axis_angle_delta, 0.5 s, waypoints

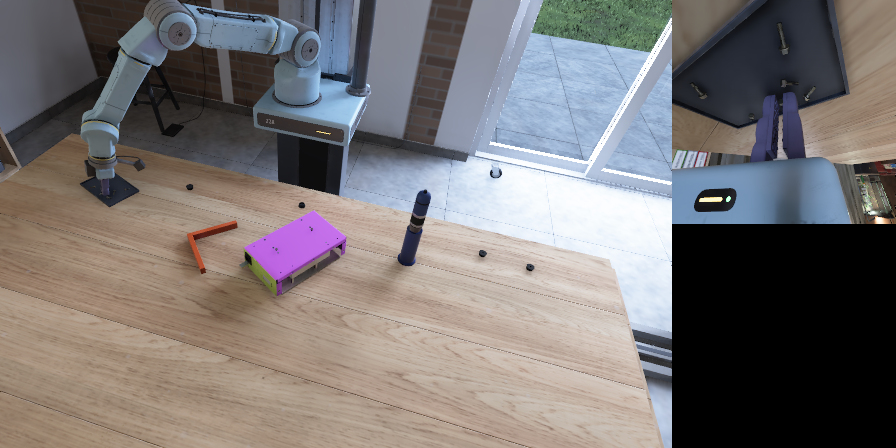R 568 -401 17, 16 -15 -98, 65 76 -1, 6. Base. Camera 1325 427 825, -71 -14 -69, -26 96 7

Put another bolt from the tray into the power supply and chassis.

position: 0.2 0.7 2.3; rotation: 0.67 0.74 0.01 1.3; gripper: 0.0
